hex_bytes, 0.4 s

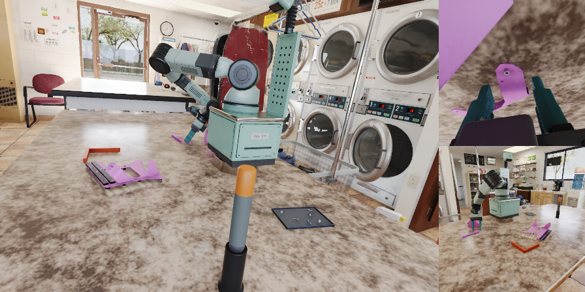R -133 345 1253, -49 87 3, -7 0 -100, 50. Camera 371, 3 28 96, 99 -10 0

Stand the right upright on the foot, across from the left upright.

82E8018547F27FB80676C
